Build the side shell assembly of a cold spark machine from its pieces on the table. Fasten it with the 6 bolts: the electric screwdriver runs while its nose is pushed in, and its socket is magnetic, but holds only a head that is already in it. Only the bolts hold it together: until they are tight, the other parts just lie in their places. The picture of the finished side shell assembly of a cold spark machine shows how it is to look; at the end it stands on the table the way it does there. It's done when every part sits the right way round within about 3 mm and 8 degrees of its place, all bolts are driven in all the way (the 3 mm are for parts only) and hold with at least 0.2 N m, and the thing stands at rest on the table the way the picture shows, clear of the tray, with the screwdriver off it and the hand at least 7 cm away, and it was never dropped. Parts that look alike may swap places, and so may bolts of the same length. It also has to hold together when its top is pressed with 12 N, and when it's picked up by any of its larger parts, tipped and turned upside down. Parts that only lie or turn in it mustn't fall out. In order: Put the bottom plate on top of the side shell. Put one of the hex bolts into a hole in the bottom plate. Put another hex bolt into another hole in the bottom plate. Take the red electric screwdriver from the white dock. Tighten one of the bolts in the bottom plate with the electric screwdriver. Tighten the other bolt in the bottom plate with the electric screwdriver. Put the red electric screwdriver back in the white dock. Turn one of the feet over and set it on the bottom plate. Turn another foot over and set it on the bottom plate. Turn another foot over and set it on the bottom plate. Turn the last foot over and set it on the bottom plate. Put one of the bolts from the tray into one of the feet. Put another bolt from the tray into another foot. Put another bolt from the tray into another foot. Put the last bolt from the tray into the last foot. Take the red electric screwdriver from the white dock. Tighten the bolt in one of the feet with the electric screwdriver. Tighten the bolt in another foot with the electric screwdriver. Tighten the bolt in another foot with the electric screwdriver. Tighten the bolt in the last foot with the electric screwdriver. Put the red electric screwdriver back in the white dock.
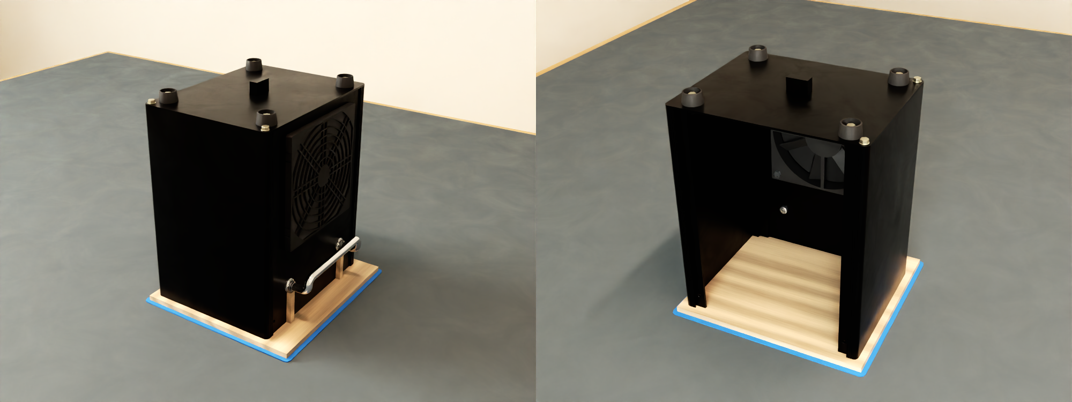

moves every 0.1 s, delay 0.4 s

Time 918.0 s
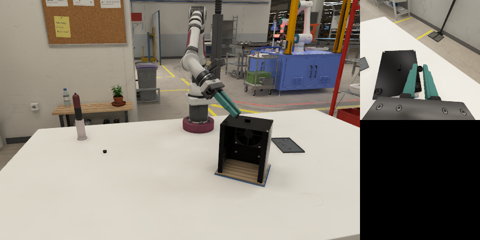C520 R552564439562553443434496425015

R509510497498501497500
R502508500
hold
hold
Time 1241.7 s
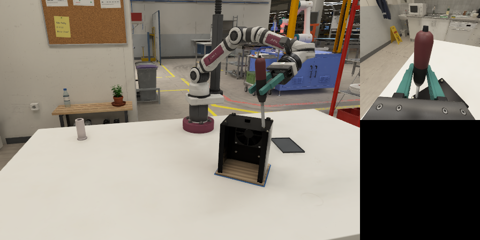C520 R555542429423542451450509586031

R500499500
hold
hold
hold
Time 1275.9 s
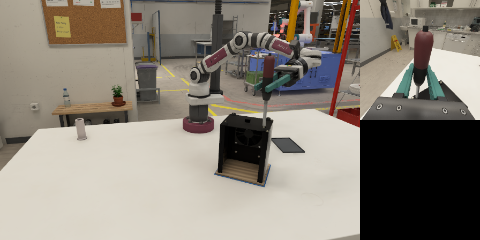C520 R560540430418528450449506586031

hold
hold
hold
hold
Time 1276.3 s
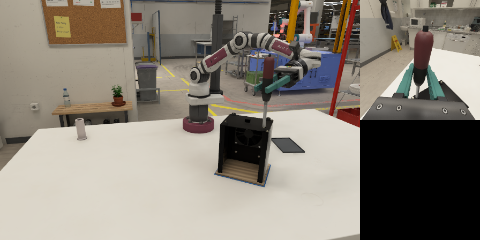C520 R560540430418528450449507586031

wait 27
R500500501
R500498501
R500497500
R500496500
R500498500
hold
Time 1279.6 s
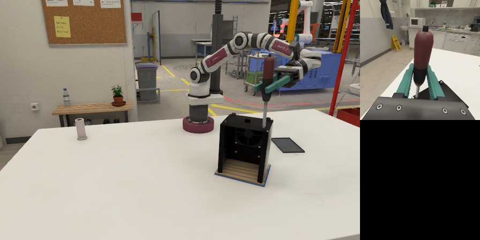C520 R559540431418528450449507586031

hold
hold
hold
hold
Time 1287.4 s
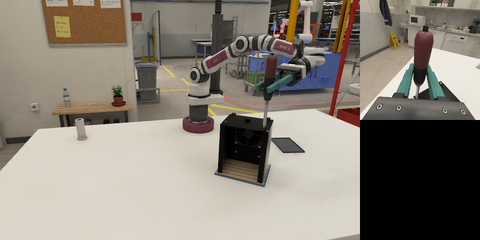C520 R560539428418530452450501586031

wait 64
R500501501
R500503501
R500503500
R500502500
R500502500
hold
R500501500
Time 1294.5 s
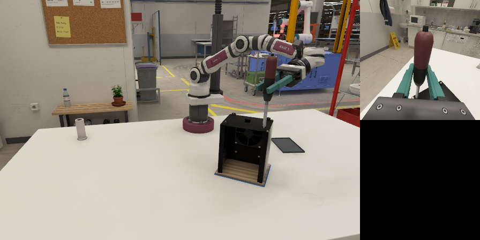C520 R560540428418530452450501586031

hold
hold
hold
hold
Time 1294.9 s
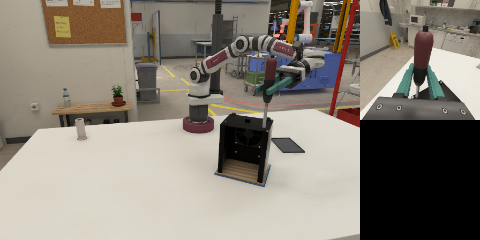C520 R560541428418530452450501586031

hold
hold
hold
hold
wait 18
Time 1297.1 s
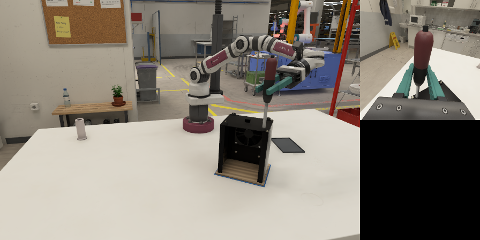C520 R560541428418530452450501586031

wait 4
R500501500
R500503500
R500504500
R500504500
hold
R500503500
R500504500
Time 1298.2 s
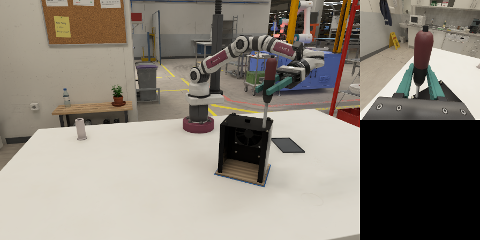C520 R560541428418530452450501586031

hold
R500504500
hold
R500504500
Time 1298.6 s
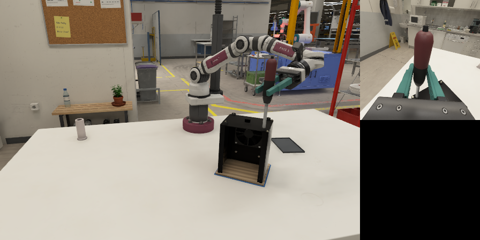C520 R560542428418530452449501586031

hold
R500504500
hold
hold
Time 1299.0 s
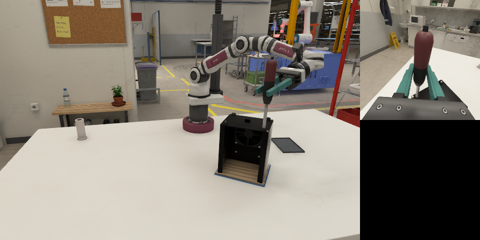C520 R560542428418530451449501586031

hold
hold
hold
hold
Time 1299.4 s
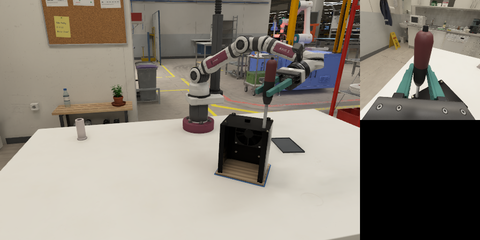C520 R560542428418530451449501586031

hold
hold
hold
hold
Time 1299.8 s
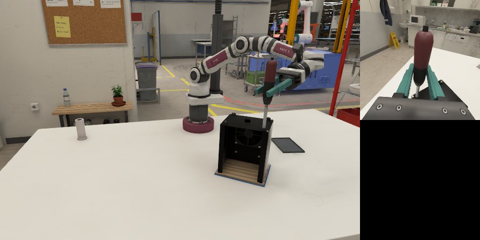C520 R560542428418530451449501586031

hold
hold
hold
hold
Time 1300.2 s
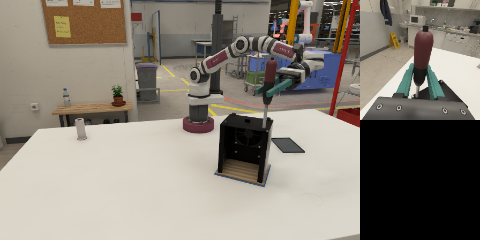C520 R560542428418530451449501586031

hold
hold
hold
hold
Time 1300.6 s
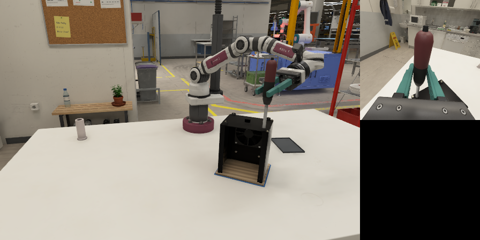C520 R560542428418530451449501586031

hold
hold
hold
hold
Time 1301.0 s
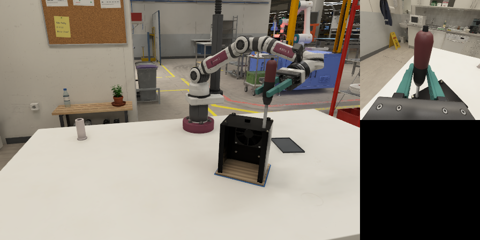C520 R560542428418530452449501586031

hold
hold
hold
hold
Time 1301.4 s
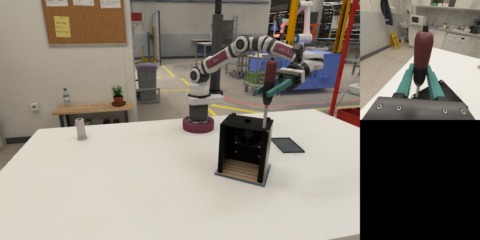C520 R560542428418530451449501586031

hold
hold
hold
hold
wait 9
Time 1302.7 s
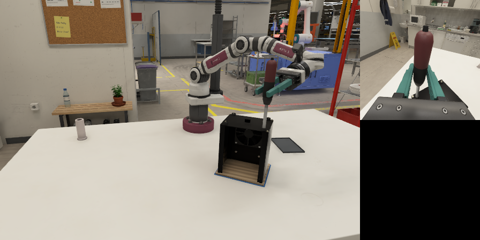C520 R560543428418530451449501586031

hold
hold
hold
hold
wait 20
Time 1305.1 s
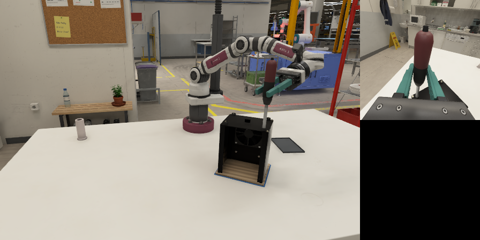C520 R560543428418530452449501586031

hold
hold
hold
hold
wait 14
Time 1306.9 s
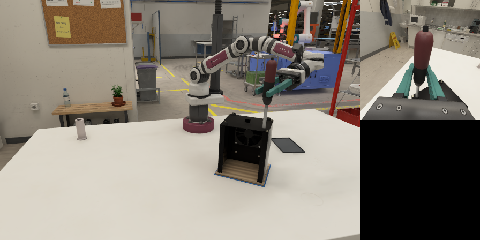C520 R560543428418530452449501586031

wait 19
R500500500
R500497500
R500491500
R501485501500500500500
R507481510499500501500
R513482521498500503500
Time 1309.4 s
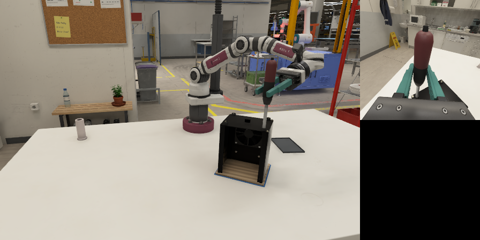C520 R560542428418530452449501586031

R519489530498500505500
R522496536497501507500
R523501537496501507500
R523503534497501506500
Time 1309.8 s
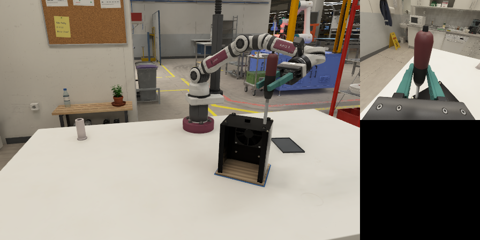C520 R562536431418529451449501586031

R519505528498501505500
R514506521499501503500
R507506512
R502506505
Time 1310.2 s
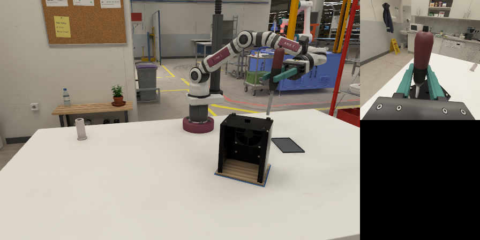C520 R572534446416518449449501586031

R500504501
hold
R500500500
hold
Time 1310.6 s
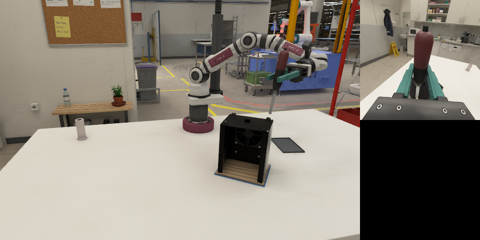C520 R577537454415514450449500586031

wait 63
R500500500
R499502499
R499503499500500501500
R500503500
R500501500
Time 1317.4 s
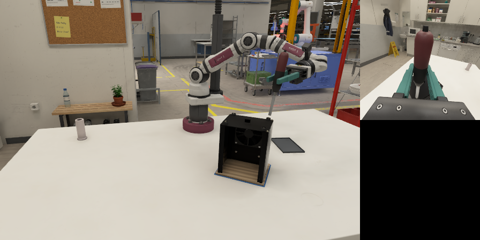C520 R577538454415515450450500586031

hold
hold
R500500500
hold
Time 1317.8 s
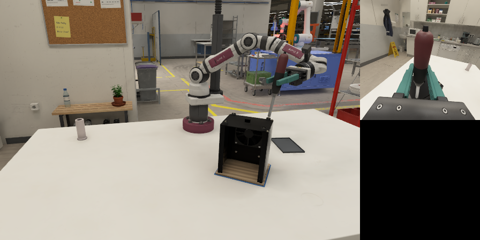C520 R576539454414514450450500586031

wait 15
R501500500
hold
hold
R500499500
hold
hold
hold
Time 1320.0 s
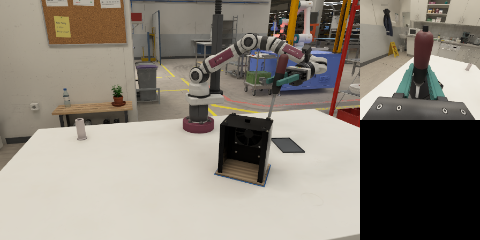C520 R577539454414514450450500586031

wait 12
R500501500
R499504499
hold
hold
hold
hold
hold
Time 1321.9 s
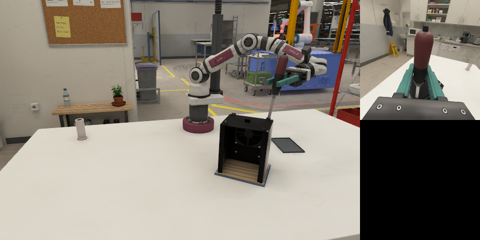C520 R576540453414514450450499586031

hold
hold
hold
hold
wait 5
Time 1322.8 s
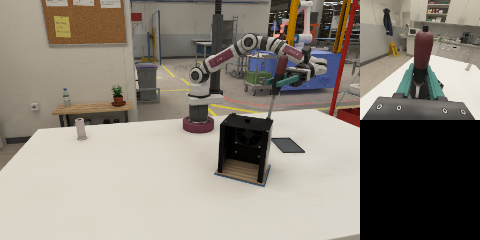C520 R576540453414514450450499586031

hold
hold
hold
hold
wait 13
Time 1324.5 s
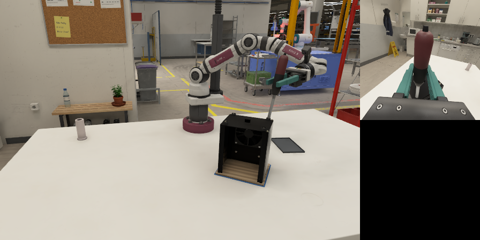C520 R576540453414514450450499586031

hold
R499501499500500499500
R497501498501500497500
R495502498501500495500
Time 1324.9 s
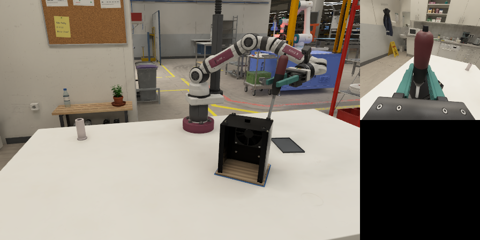C520 R576540453414514450450499586031

R494503497502500494500
R494502496502500494500
R493503496503500494500
R493503496502500494500
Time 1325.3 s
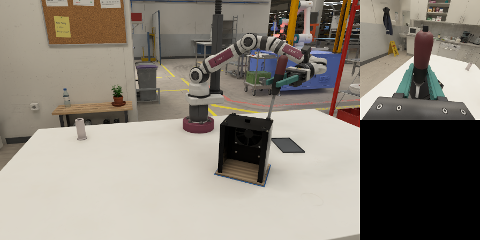C520 R575540453415517451450499586031

R494503497501500495500
R496502498501500497500
R498502499
R500503500
